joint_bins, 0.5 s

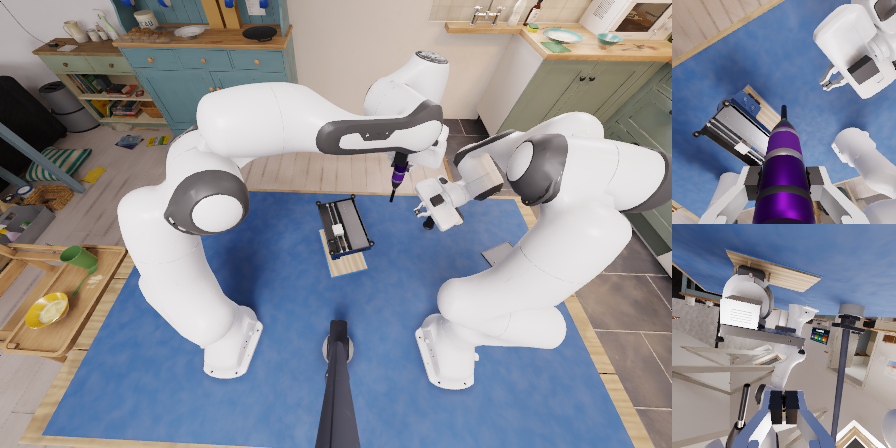R joints -15 15 2 134 51 92 13, 445 -282 194, -37 89 -28, -88 -42 -19, 2. L joints 32 20 26 82 -8 80 34, 452 -169 411, -1 -1 -100, -42 -91 1, 37. Camera -89 3 901, 55 2 -83, 4 -100 0

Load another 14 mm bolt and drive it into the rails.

141 118 144 151 197 122 168 18 128 128 128 128 128 128 128 0
